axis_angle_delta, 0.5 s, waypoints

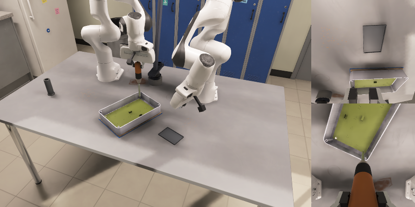R 267 2 264, 0 0 -100, 0 -100 0, 36. L 437 319 189, -5 -33 -94, 92 -38 9, 17. Camera 1345 541 880, -75 -30 -59, -37 93 -1

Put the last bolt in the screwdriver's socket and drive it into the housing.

right position: 0.0 0.0 0.2; rotation: 0.33 -0.90 0.28 0.3; gripper: 0.0
left position: 1.1 2.9 0.8; rotation: 0.65 -0.21 -0.73 22.0
